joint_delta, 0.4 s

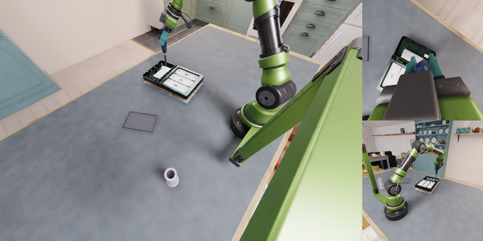R joints 17 37 10 70 4 66 -84, 582 -20 199, 36 35 -86, 72 -69 2, 34. Camera 27 448 533, 36 -41 -84, -75 -67 0

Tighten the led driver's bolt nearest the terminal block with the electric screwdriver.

R501500501508504492499466
